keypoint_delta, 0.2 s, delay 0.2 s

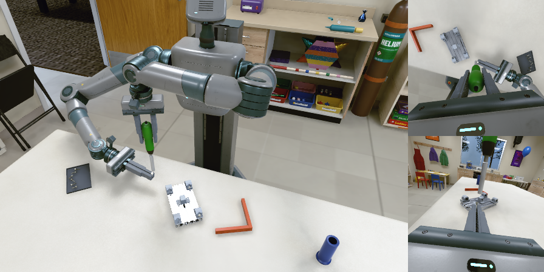R -209 822 769, 89 17 -42, -42 -1 -91, 3. L -191 622 757, 0 100 0, -100 0 -9, 36. Base. Camera 889, 0 63 78, 100 -1 0

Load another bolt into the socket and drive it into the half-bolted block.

R503501500498496495501497503 L495513505508501501489501500 B500500500
